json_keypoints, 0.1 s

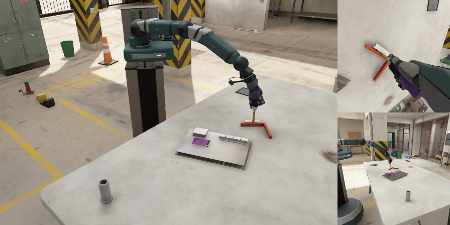R 590 615 142, 85 15 -51, -49 60 -63, 0, tips 72 92 78, 22 51 85, 5 42 72. Base. Camera 1847 144 815, -88 1 -48, 3 100 -4
{"arm": {"points": [488.3, 597.0, 203.7, 594.7, 609.4, 148.7, 584.9, 621.4, 136.1], "thumb": [71.7, 92.3, 77.7], "index": [22.0, 50.8, 84.9], "middle": [4.7, 41.9, 72.4]}, "base": [0.0, 0.0, 0.000]}

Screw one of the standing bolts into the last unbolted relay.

{"arm": {"points": [485.6, 597.3, 205.9, 592.1, 609.9, 150.9, 582.2, 621.9, 138.3], "thumb": [64.0, 95.6, 79.5], "index": [22.0, 49.2, 79.4], "middle": [5.0, 43.2, 65.5]}}
